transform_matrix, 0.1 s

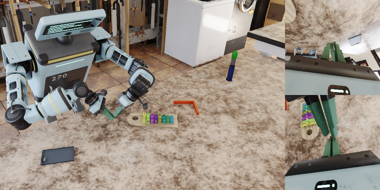R 557 24 120, 43 51 -74, 77 -64 0, 4. L 575 45 143, -36 -43 -83, 41 -87 27, 16. Base. Camera 1482 -535 915, -66 54 -53, 62 78 3
right matrix: 0.472 0.768 0.433 0.557 0.571 -0.640 0.513 0.024 0.671 0.005 -0.741 0.120; gripper: 0.004
left matrix: 0.838 0.412 -0.358 0.575 0.243 -0.870 -0.430 0.045 -0.489 0.273 -0.829 0.143; gripper: 0.016
base: 0.000 0.000 0.000

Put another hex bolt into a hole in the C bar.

right gripper: 0.000
left matrix: 0.840 0.404 -0.362 0.573 0.236 -0.873 -0.426 0.044 -0.489 0.273 -0.829 0.140
